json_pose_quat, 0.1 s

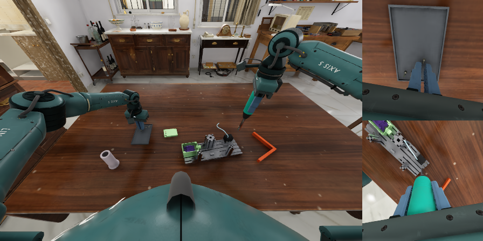R 478 -271 269, 0 1 -100, 94 -35 0, 36. L 585 234 27, 0 0 -100, 19 98 0, 8. Base. Head 0 45. Camera 111 0 558, 71 0 -71, 0 -100 0
{"right": {"position": [0.478, -0.271, 0.269], "rotation": [0.002, -0.823, -0.568, -0.003], "gripper": 0.036}, "left": {"position": [0.585, 0.234, 0.027], "rotation": [0.002, -0.094, -0.996, 0.000], "gripper": 0.008}, "base": [0.000, 0.000, 0.000], "head": [-0.001, 0.787]}

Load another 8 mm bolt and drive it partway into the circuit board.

{"right": {"position": [0.478, -0.270, 0.270], "rotation": [0.002, -0.822, -0.569, -0.003], "gripper": 0.000}, "left": {"position": [0.585, 0.234, 0.018], "rotation": [0.001, -0.094, -0.996, 0.000], "gripper": 0.009}}
